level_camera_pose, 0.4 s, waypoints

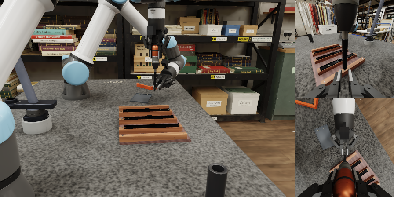R 37 117 1061, 0 100 -1, 86 0 -51, 34. L 52 277 1085, -47 32 -83, -87 0 49, 15. Camera 379, 0 30 95, 100 -1 0
R509529515500600499586500449034 L513569521453532417413500549015

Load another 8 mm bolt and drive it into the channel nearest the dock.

R509529514500600499584500446000 L515567533456544422410482540015
